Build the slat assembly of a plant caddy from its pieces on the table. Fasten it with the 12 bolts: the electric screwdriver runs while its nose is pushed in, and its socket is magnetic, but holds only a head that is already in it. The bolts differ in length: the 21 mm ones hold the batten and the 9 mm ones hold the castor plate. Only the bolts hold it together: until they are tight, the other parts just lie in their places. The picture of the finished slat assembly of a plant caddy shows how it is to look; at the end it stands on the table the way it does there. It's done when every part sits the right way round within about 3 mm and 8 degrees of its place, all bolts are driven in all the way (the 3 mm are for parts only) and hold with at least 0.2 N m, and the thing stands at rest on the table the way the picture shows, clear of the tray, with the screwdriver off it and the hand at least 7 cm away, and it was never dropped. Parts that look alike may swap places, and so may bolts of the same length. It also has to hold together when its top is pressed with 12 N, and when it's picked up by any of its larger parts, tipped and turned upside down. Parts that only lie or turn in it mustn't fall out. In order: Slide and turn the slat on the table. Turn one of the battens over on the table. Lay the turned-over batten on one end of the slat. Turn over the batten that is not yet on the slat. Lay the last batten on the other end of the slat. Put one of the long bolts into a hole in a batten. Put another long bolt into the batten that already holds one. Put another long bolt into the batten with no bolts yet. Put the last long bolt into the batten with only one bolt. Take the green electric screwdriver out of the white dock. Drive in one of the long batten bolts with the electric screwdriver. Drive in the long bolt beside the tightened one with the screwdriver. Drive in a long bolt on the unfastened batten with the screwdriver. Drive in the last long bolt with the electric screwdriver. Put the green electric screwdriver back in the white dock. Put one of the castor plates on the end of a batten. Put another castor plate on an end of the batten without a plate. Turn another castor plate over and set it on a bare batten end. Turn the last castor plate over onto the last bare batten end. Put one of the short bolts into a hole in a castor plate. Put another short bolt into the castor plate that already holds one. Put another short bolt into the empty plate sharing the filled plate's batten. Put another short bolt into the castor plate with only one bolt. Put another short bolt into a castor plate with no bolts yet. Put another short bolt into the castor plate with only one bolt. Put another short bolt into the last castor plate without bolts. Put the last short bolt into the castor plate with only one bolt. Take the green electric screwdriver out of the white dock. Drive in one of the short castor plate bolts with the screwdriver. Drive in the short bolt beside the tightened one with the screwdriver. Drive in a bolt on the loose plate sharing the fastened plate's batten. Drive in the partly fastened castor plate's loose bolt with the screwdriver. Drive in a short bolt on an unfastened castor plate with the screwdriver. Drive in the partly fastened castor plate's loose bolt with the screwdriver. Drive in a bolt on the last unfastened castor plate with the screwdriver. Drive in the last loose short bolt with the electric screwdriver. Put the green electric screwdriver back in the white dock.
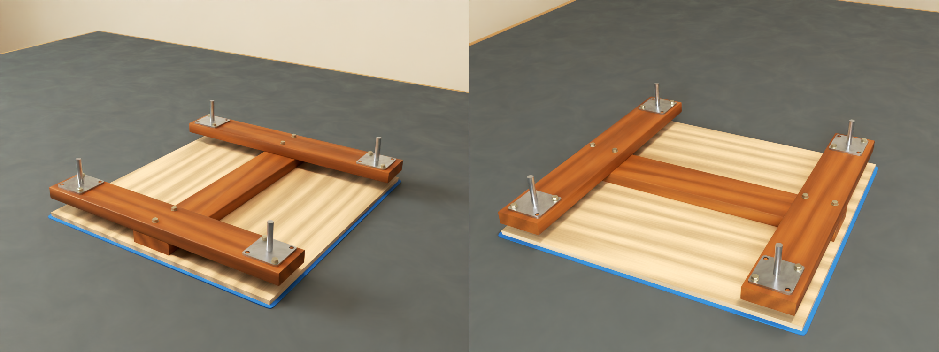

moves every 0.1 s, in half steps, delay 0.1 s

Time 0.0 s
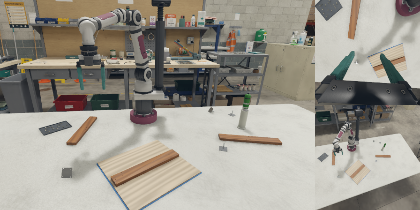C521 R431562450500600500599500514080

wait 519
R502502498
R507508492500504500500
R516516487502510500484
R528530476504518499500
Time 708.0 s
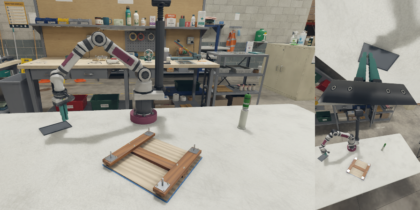C521 R375619489495599514450510414006

R560496465509468486500
R559496467509466486500
R557496472509466486500
R555496472509466486500
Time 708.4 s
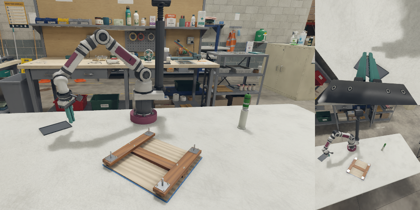C521 R388618481500598521474520406006

R554494472509468486500
R552492473510468488500
R550492473510466490500
R550492473510466488500
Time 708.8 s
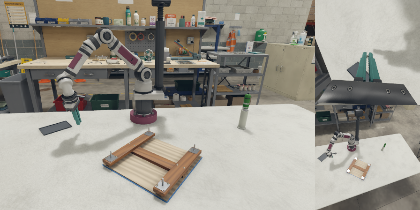C521 R400616475503596528500528404006

R550494475510466488500
R550494475510466490500
R548494476510468490500
R544494475510468490500
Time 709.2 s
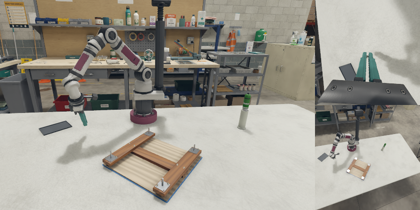C521 R411615470501593536527535410006

R542494475510466490500
R542494475510466490500
R542494475509468492500
R541494473509468492500
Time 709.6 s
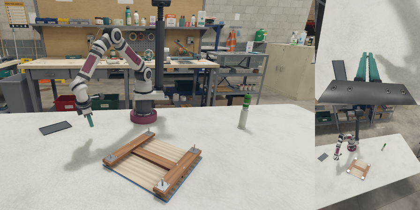C521 R420613464497590543551539423006

R541494473511466492500
R542494475511466492500
R542496475511466492500
R542496475511468492500
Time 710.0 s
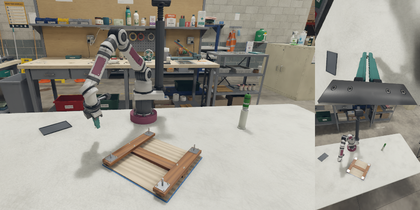C521 R429612458490587548571541442006

R541496473511468494500
R541496473511466494500
R544496475513466493500
R544496476513468493500
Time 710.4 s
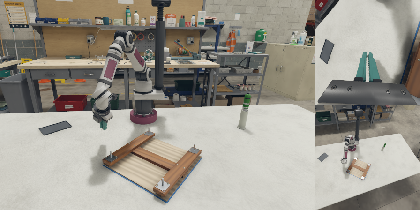C521 R439611453481583552585541466006

R545496478511468494500
R546496478511466494500
R549496482513466495500
R550496485515468495500
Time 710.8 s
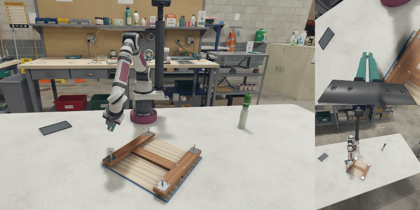C521 R449610448470579553592539492006

R551496491515470495500
R553498497516470497500
R551498502518468496500
R548496506520468496500
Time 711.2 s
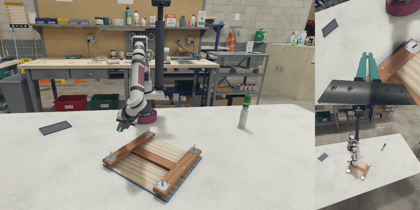C521 R460609446459574554591536519006

R547496511520472498500
R546498513520472500500
R546498515520472500500
R544498517520470500500
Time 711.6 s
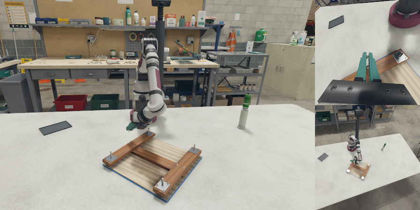C521 R470609448447566553584530545006

R543498520522472499500
R543498522523472501500
R543498522523472501500
R541498522523472501500
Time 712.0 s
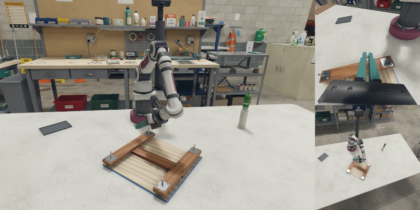C521 R480608452435557550571522567006

R541498522523474503500
R540496524522474506500
R536498525522474506500
R532500526522476506500
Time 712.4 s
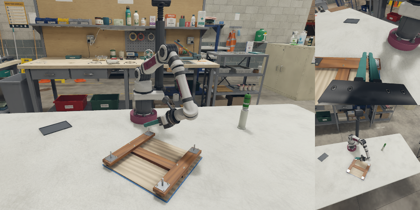C521 R489607457423547543554511583006

R527508521517480505500
R520518516513484503500
R512528510509490502500
R507534505506496501500
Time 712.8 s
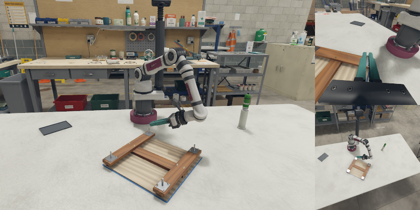C521 R495609462415539536539501592006

R502532502502498500500
R500528500
R500520502
R500510502
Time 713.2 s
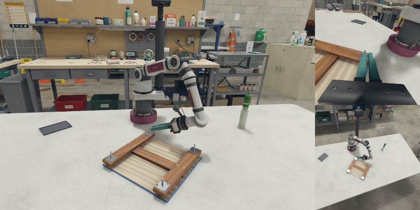C521 R496616462414537535537499593006

R500504500
hold
hold
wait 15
R500504500
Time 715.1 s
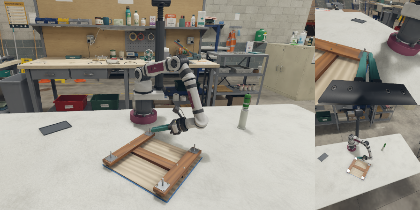C521 R496617462414538535537499593006

R500508500
R500508500
R502508498
hold
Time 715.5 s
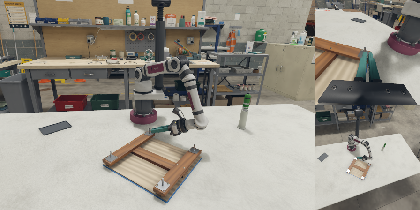C521 R496619462414537535537499593006

R500502500
hold
hold
hold
R500500500500500500514
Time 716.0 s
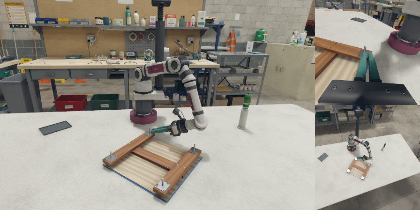C521 R496619462414538535537499593006

R500500500500500500504
hold
hold
hold
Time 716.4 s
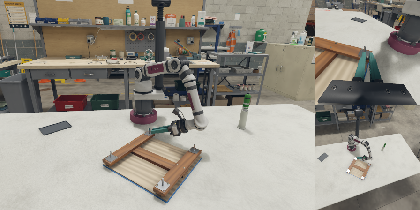C521 R496619462414538535537499593010

hold
hold
hold
hold
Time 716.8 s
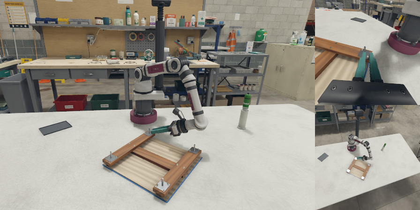C521 R496619462414538535537499593010

hold
hold
hold
hold
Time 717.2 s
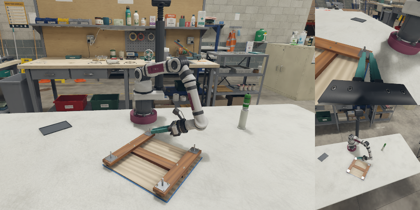C521 R496619462414538535537499593010

hold
hold
hold
hold
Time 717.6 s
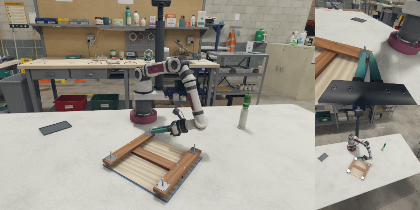C521 R496619462414538535537499593010

hold
hold
hold
hold
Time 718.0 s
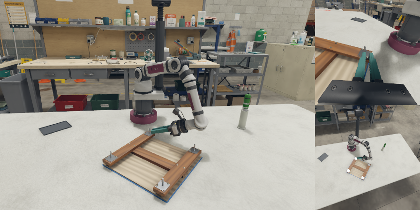C521 R496619462414538535537499593010

hold
hold
hold
hold
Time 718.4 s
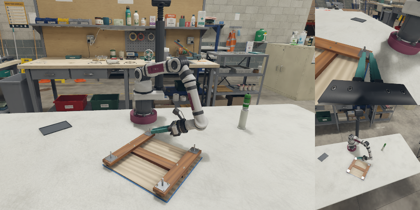C521 R496619462414538535537499593010

hold
hold
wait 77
R502496500
R504494497
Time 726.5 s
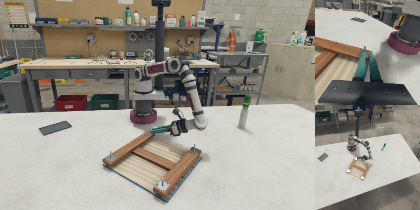C521 R496619462414537535537499593010

R505492497
R507488496498502498500
R513488495495506497500
R519490494491512494540
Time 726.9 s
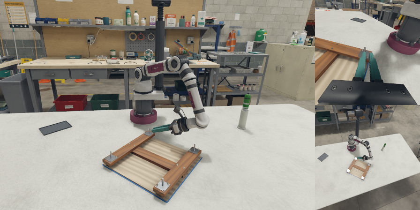C521 R498617461415539535538500592010

R525492493486518491540
R531494491483522489540
R535494491483524487540
R538494488481526486540
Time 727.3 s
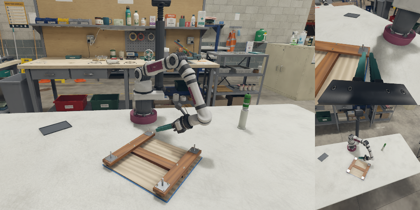C521 R504615460423549542551506586011

R542494487481528486539
R545492489481528486500
R547490490483530485500
R547490492485530487500
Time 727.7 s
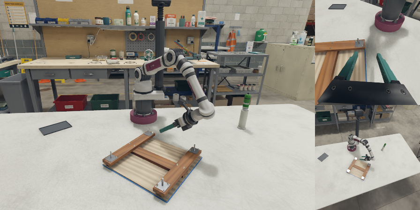C521 R513614457439563548568511572058

R548490496487530488500
R547490502489532488500
R547488511492534489500
R548486516496536491500
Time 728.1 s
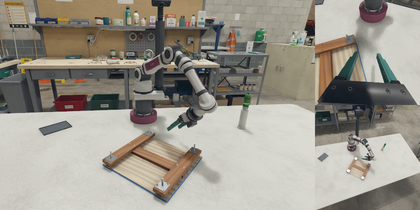C521 R525611457459573555586510550058

R549486520498536492500
R551484518498536492500
R555482517500536492500
R561482516502536491500
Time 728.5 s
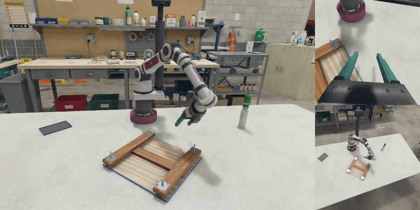C521 R535608461477575561596507529058

R566482515502536491500
R573482515504536491500
R579484516507536492500
R585482517509536492500
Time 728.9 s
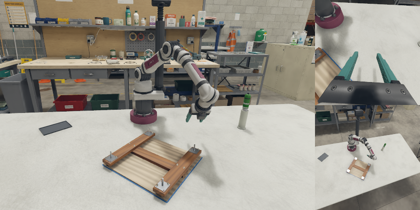C521 R550604464498575566600501502058

R590478518511536492500
R596476521512534491500
R601474522514532491500
R601474524517530492500
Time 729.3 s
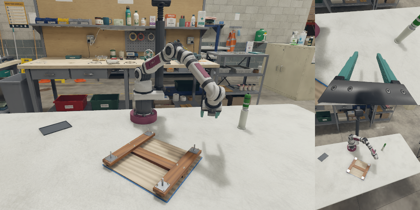C521 R570599468518569570597497478058

R600476528517528492500
R598476531517526492500
R599478532519522492500
R598480537521518492500
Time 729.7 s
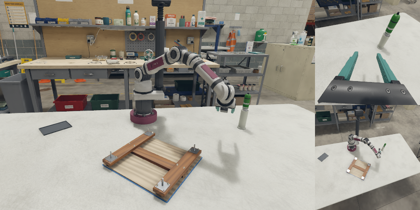C521 R592593474535559573591497459058

R596480541521516492500
R591482544519514492500
R581488546515512493500
R568496543513510493500
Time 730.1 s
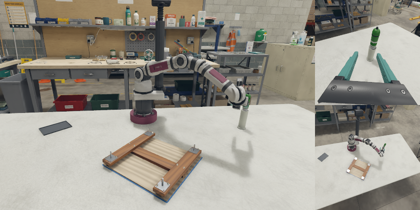C521 R614589484545545577586500449058

R552502536509506494500
R535508530
R519510521502502498500
R509506512
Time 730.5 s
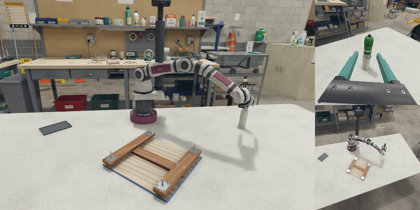C521 R621589490548541578585500447058

hold
hold
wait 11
R500502502
R503502505
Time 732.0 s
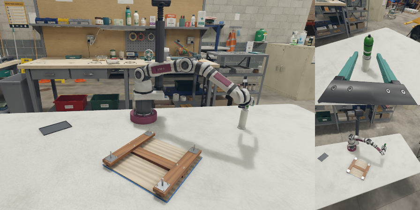C521 R622590491549540577585500447058

R508504509
R512508516
R513512524500500500488
R516514525
